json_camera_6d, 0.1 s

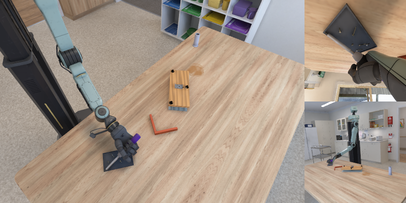R -93 258 879, 49 51 -71, 48 52 71, 0, tips 44 76 123, 27 49 77, 7 48 77, -14 45 71. Base. Camera 945, 0 -63 -78
{"arm": {"position": [-0.093, 0.258, 0.879], "rotation": [-0.733, 0.681, -0.009, 0.475, 0.521, 0.709], "gripper": 0.000, "thumb": [0.044, 0.076, 0.123], "index": [0.027, 0.049, 0.077], "middle": [0.007, 0.048, 0.077], "ring": [-0.014, 0.045, 0.071]}, "base": [0.000, 0.000, 0.000]}

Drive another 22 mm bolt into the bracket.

{"arm": {"position": [-0.095, 0.256, 0.876], "rotation": [-0.722, 0.692, -0.018, 0.498, 0.537, 0.680], "gripper": 0.000, "thumb": [0.044, 0.077, 0.123], "index": [0.028, 0.057, 0.070], "middle": [0.007, 0.054, 0.072], "ring": [-0.014, 0.047, 0.068]}, "base": [0.000, 0.000, 0.000]}
